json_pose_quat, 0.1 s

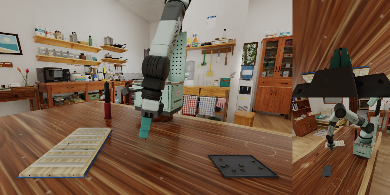R 391 161 76, 11 -13 -99, 79 61 0, 5. Camera 739 405 270, -82 -55 -16, -56 83 1
{"arm": {"position": [0.391, 0.161, 0.076], "rotation": [0.078, 0.437, 0.895, -0.037], "gripper": 0.005}}

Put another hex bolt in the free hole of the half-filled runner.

{"arm": {"position": [0.400, 0.134, 0.077], "rotation": [0.049, 0.531, 0.845, -0.029]}}
